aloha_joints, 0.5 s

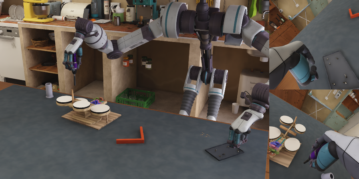R joints 27 59 28 114 56 -88 15, 595 -611 997, 0 -1 -100, 98 -18 0, 25, tips 22 35 153, 34 80 154, 9 81 154. L joints 72 59 -47 96 66 -56 3, 781 362 830, 0 0 -100, -91 42 0, 0, tips 24 -44 134, 27 -72 136, 9 -54 93. Torso joints 421. Base. Camera 2017 472 1547, -84 -41 -37, -44 90 0
[1.252, 1.023, -0.813, 1.675, 1.153, -0.982, 0.055, 0.00, 0.024, -0.044, 0.134, 0.027, -0.072, 0.136, 0.009, -0.054, 0.093, 0.472, 1.024, 0.489, 1.983, 0.969, -1.539, 0.262, 0.21, 0.022, 0.035, 0.153, 0.034, 0.080, 0.154, 0.009, 0.081, 0.154, 0.421, 0.000, 0.000, 0.000]

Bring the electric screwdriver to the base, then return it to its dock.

[1.251, 1.023, -0.813, 1.675, 1.154, -0.980, 0.054, 0.00, 0.024, -0.044, 0.134, 0.027, -0.072, 0.136, 0.009, -0.054, 0.093, 0.562, 1.041, 0.304, 2.091, 1.108, -1.507, 0.179, 0.09, 0.025, 0.060, 0.145, 0.032, 0.070, 0.151, 0.009, 0.071, 0.150, 0.421, 0.000, 0.000, 0.000]
